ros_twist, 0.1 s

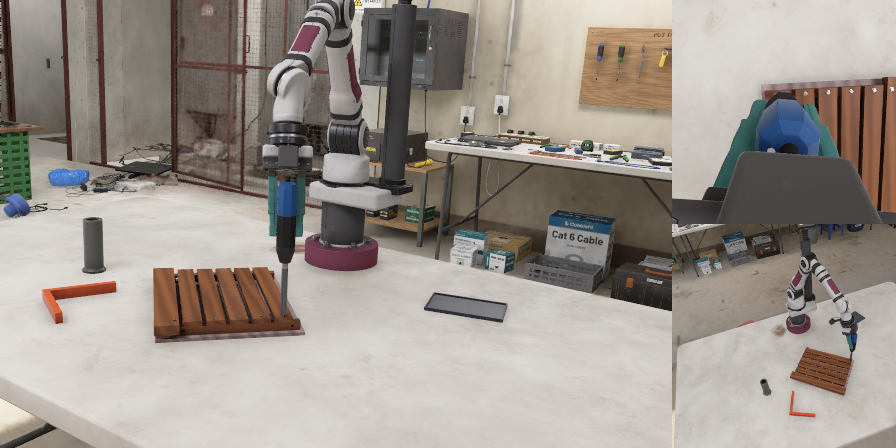R 426 163 181, 20 17 -96, 65 -76 0, 31. Camera 1323 849 468, -81 -53 -24, -56 83 5

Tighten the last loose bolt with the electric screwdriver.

twist: {linear: {x: 0.000, y: 0.000, z: 0.000}, angular: {x: 0.00, y: 0.00, z: 0.00}}
gripper: {position: 0.021}
